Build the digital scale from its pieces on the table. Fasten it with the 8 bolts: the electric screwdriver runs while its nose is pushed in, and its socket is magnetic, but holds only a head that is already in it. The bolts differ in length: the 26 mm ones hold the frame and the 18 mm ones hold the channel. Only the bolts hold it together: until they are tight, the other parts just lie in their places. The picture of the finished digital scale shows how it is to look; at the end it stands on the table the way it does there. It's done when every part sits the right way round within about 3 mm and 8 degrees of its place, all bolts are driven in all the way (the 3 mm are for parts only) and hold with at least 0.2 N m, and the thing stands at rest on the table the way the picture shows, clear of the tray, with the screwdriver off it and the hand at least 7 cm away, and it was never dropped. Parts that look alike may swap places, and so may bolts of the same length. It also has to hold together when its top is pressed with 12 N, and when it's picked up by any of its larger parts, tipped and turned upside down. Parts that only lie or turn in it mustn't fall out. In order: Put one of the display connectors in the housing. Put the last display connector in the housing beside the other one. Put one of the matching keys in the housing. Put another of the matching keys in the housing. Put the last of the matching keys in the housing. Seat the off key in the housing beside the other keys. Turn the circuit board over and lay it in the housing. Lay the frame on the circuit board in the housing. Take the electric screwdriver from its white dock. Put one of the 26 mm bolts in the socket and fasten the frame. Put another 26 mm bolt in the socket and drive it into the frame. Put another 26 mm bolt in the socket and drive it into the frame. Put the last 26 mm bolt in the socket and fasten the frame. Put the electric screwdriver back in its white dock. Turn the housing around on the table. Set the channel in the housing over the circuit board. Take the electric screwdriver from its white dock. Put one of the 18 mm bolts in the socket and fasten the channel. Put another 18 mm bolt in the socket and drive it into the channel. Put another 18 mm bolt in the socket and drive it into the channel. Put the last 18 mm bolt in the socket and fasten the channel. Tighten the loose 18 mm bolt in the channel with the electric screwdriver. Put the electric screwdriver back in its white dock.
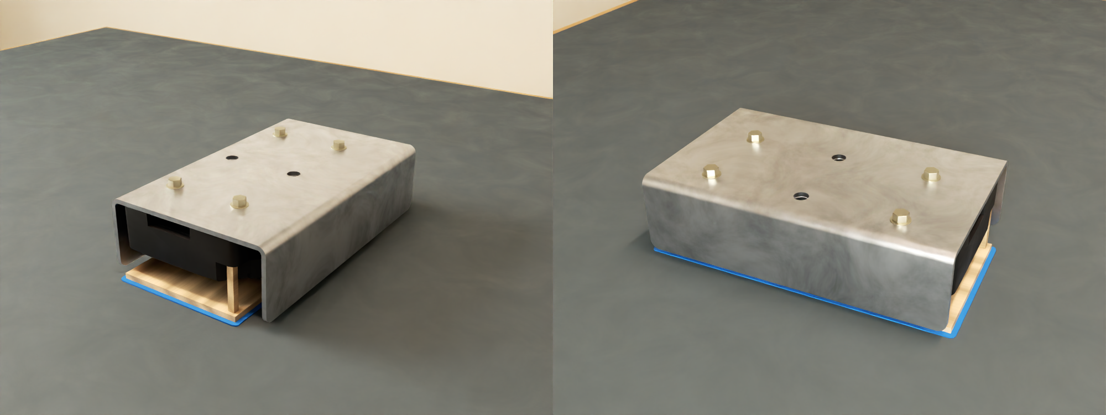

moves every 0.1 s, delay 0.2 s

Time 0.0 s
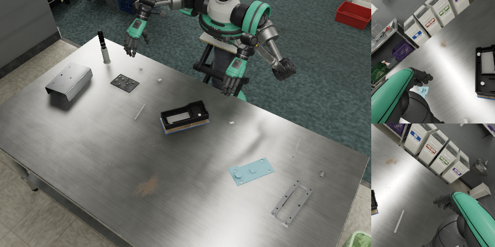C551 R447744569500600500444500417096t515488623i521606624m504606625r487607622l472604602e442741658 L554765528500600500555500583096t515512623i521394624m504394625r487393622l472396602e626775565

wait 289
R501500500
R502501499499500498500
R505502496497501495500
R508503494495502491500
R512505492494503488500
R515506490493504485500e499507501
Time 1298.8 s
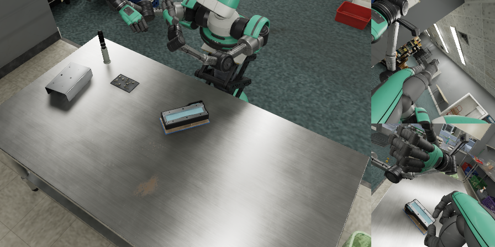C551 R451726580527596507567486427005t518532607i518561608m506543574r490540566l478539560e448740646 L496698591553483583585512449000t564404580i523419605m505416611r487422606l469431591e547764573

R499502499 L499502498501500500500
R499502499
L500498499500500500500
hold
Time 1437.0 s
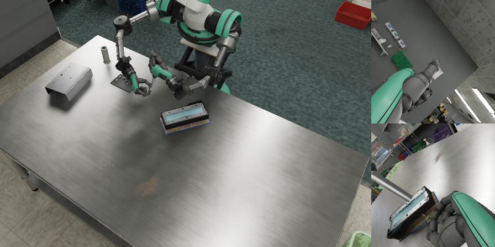C551 R458807559595526485477533408000t518541604i519554606m507545563r490543556l478541551e408783673 L469739555487465593591533526000t566405579i521457574m505459573r489462572l471457573e538800583

R506482493504505492500
R505483496501502497500
hold
hold
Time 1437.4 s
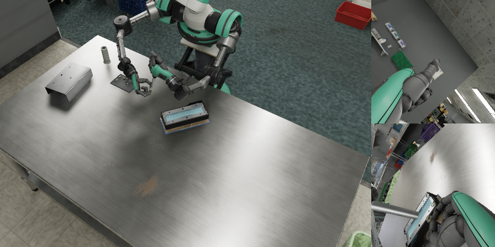C551 R460799555597512477474544414000t518541604i519554606m507545563r490543556l478541551e409781672 L469739555487465593591533526000t566405579i521457574m505459573r489462572l471457573e538800583

R500499500
hold
hold
hold
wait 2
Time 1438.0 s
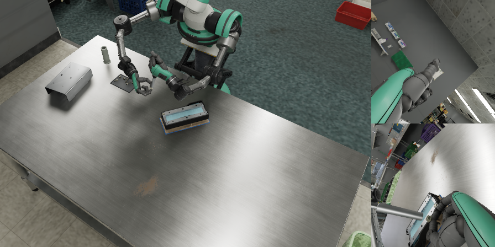C551 R460799555597512477474544414000t518541604i519554606m507545563r490543556l478541551e409781672 L469739555487465593591533526000t566405579i521457574m505459573r489462572l471457573e538800583

hold
hold
hold
Rt502511494
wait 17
R500498500501500501500
R500497499504499503500
R500495499506499504500
R500495499506499504500
R500496499504499503500
R501497499
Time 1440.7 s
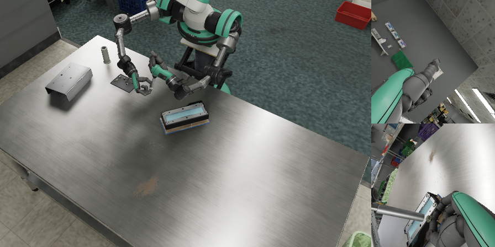C551 R460798554596518479473548416000t518541604i519554606m507545563r490543556l478541551e409776669 L469739555487465593591533526000t566405579i521457574m505459573r489462572l471457573e538800583

R501496499
R501496499
R501496500
R501496501
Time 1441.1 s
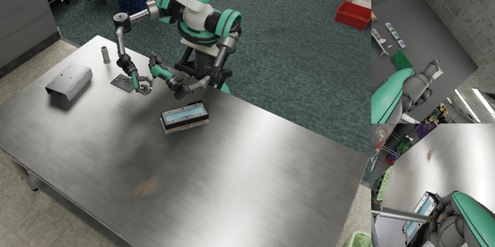C551 R460797553596520480473549418000t518541604i519554606m507545563r490543556l478541551e409775668 L469739555487465593591533526000t566405579i521457574m505459573r489462572l471457573e538799583

R501496502
R502496503
hold
R501498502497499501500
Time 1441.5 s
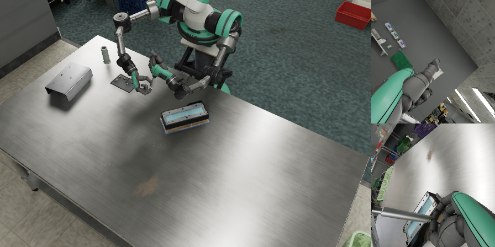C551 R460796554596520480473550418000t518541605i519554606m507545563r490543556l478541551e409775669 L470739555487465593591534526000t566405579i521457574m505459573r489462572l471457573e538799583

R501497501495498501500
R501496500494498501500
R501495498494498501500e500501500
R501494498493499502500
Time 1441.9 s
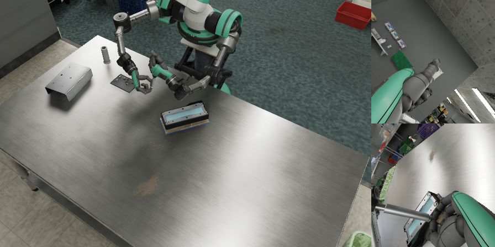C551 R461796554596520481474545415000t518541605i519555606m507545563r490543556l478541551e409776669 L470739555487465593591533526000t566405579i521457574m505459573r489462572l471457573e538799583

R502493498493499502500
R502493498493498501500i503486489
R502495498493498501500 Lr499499496
R501496498492498502500
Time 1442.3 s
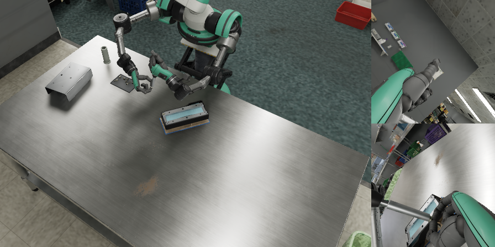C551 R461794553596520481475536410000t518540605i519555607m507545563r490543556l478541551e409778669 L470739555486466593591534526000t566405579i521457574m505459573r489462572l471457573e538799582

R501497498491497502500
R501498498491497502500t503511494
R500498499492498501500t503513494i503485489
R500498499
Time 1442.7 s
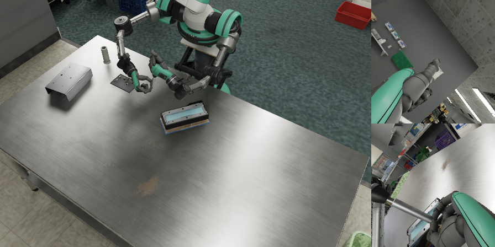C551 R461794552597519482478524406000t517540605i519555607m507545563r490543556l478541551e410783669 L470739555486465593591533526000t566405579i521457574m505459574r488462572l471457573e538800582

R501499499500500500500
R501498500503501500500i504484488
R501498500504501500500
Rt504515491i504484488
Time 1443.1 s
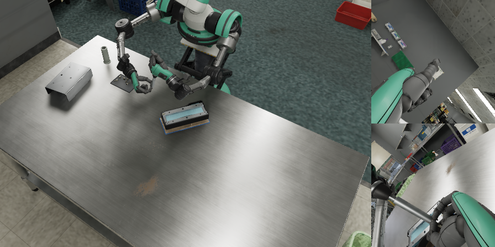C551 R461794552597518482478520404000t517540606i519555607m507545563r490543556l478541551e411784669 L470739555486466593591533526000t566405579i521457574m505459573r488462572l471457573e538799582

R501499501t502516489i502488494 Lr500499496
hold
Lr500499496
Rt502515490i502487492 Ll500500499
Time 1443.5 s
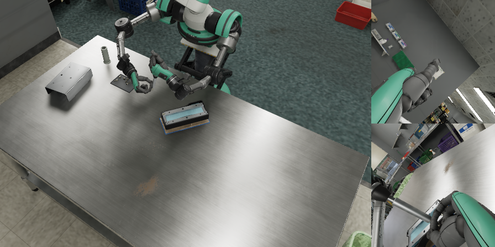C551 R461794552597519482478523405000t518543605i520551606m507545563r490543556l478541551e410784669 L470739555486467593591533526000t566405579i521457574m505459573r488462571l471457573e539799582

hold
Ri503487491 Lm500499495r500499496
Rt503516490i503486491
hold
Rt503515490i503487491 Lm500499495
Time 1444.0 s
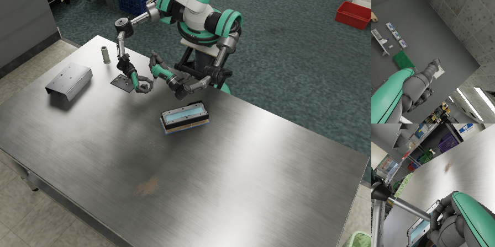C551 R461794552597519482478523405000t517543606i519550607m507545563r490543556l478541551e410784669 L470739555485467593591533526000t566405579i521457574m505459573r489463571l471457573e539799582

Rt502509494i502492495m500500501r499500501 Ll500500499
Rm500499502r500500502l500500501 Lr500499496
Rt502510494m500499503r500499502l500499502
hold
Lm500499495
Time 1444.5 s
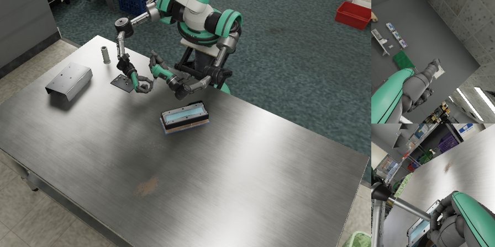C551 R461794552597519482478523405000t517543606i519550607m507544564r490542558l478541552e410784669 L470739555485467593591533526000t566405579i521457574m505460573r489463571l471457573e539799582

Rm500500501
Rr500500501
hold
hold
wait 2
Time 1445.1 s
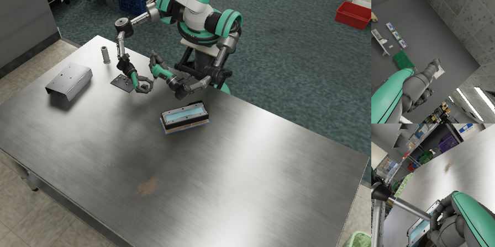C551 R461794552597519482478523405000t517543606i519550607m507544566r490542559l478540553e410784669 L470739555485467593591533526000t566405579i521457574m505460573r489463571l471458573e539799582

hold
hold
hold
hold
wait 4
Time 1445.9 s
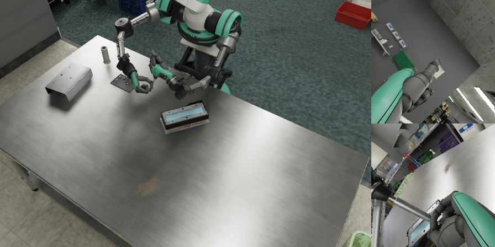C551 R461794552597519482478523405000t517543606i519550607m507544566r490542559l478540553e410784669 L470739555485467593591533526000t566405579i521457574m505460573r489463571l471458573e539799582

hold
hold
hold
hold
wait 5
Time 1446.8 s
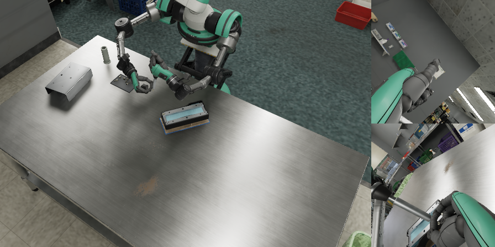C551 R461794552597519482478523405000t517543606i519550607m507544566r490542559l478540553e410784669 L470739555485467593591533526000t566405579i521457574m505460573r489463571l471458573e539799582

hold
Rt502509494
R501500500t501504496i501497497m500500502r500499502l501500502
R499500500t500495500i499506500m500501504r500498503l501499504
R493499501t500489501i498512501m500500504r500498504l500499503
R485497503500500501500t500489501i498512501r500498503
R481498506500501505500i499507501m500500502r500500502l500500502 Li501500497
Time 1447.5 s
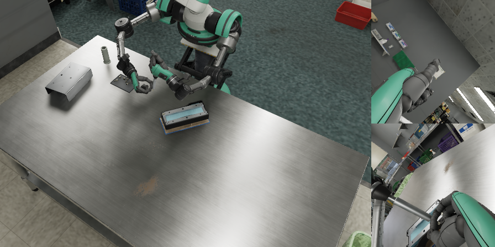C551 R460793552597519482478523405000t517541606i519553606m507544569r490540562l479540556e410784669 L470739555486467593591533526000t566405579i521457574m505460573r489463571l471457573e538799582

R482496507499502510500m500500502r500500502 Ll500501498
R494496507497504518500
R506498505495506524500m499500502r500501501l500500501e491465511 L503498501
R513498504495507527500r500501501l500500501 L512497502499498499500m500499495e513507498
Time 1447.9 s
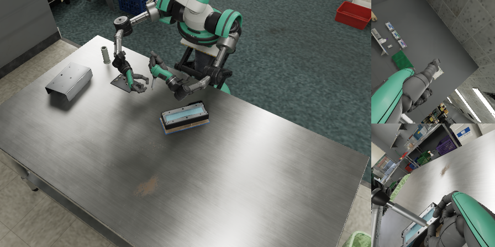C551 R453793554593529479473518405007t517532607i518563608m507544572r490539565l478539558e408779673 L469739555486465593591533526000t566405579i522458574m505460573r489463571l471458572e538800582

R514498504495507528500m500500502 L523497504497495497500i500500497
R514498505495507526500e503451501 L536497506495492494500
R514498505496506525500 L546497506494490493500
R515500504496505525500 L549502501494490493500
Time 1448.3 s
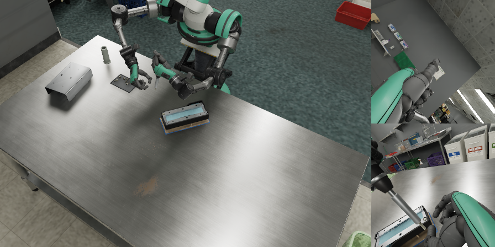C551 R457793555573560467461497408007t517531607i518563608m506544574r490540566l478539559e406758675 L476739556481468593591530530000t566405579i522458574m505460573r489463571l471458572e548806582

R517501503495506525500 L550506495494491493500
R523504501494506524500 L548511490495492494500
R530506499493505524500 L547515487495492494500i500500497r500499496
R539509498493504522500 L545517484495492494500e536499504
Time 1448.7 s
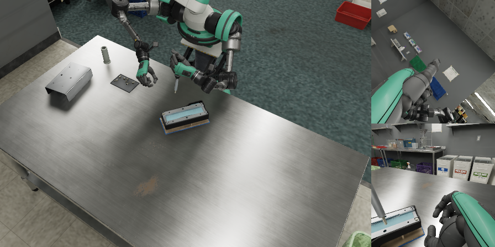C551 R463795557543579457458475413007t517531607i518563608m506544574r490540566l478539559e409753671 L497741556463478590588523541000t566405579i522458574m505460572r489463571l471458572e567812583

R545510497493502519500 L543518482495493495500
R547511495495500513500e526503463 L539521482496495496500m500499495
R543513493498499507500 L532525484496496496500
R532510492499499503500 L519524490497497497500r500499495
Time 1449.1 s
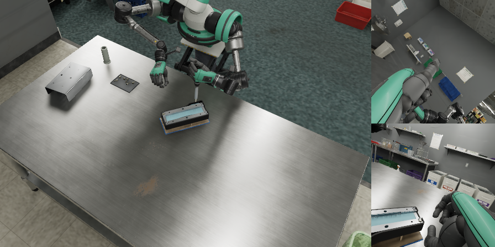C551 R479799555516583447466454418007t517531607i518563608m506544574r490540566l478539559e419754656 L515750549451487586584518551000t566405579i522458574m505460572r489463571l471458572e581812585

R521506494499499501500e515503484 L507520497
R511503498 L501510501i500500497
L500502501
L500499501
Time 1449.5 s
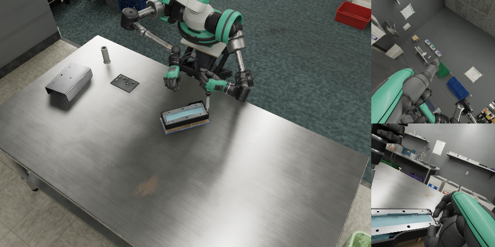C551 R492803552513583445469451418007t517531607i518563608m506544574r490540566l478539559e426756648 L522760545447490584583517554000t566405579i522458573m505460572r489463570l471458572e584814588

Lm500499495
hold
hold
hold
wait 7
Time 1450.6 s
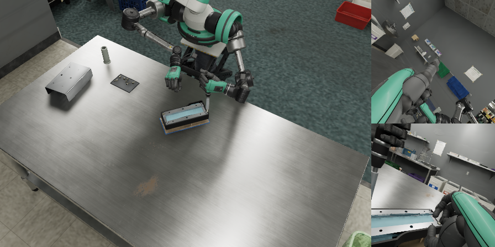C551 R492803552514583445469451419007t517531607i518563608m506544574r490540566l478539559e426756648 L522760545448490585583517553000t566405579i522458573m505460572r489463570l471458572e584814587

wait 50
L501499497501500500500
L501499493503500501500
L502500490505500502500
L502500490506500503500
L501501492505500502500
L500503496503500501500
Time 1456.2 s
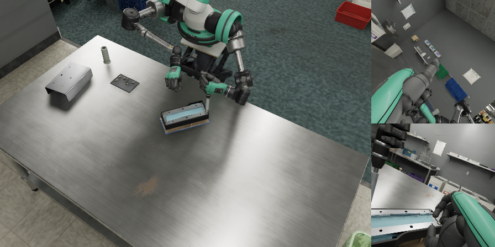C551 R492803552514583445469451419007t517531607i518563608m506544574r490540566l478539559e426756648 L523760542448484584583516554000t566405579i522458573m505460572r489463570l471458572e582814587

L500503498
L500502499
L500501500
hold
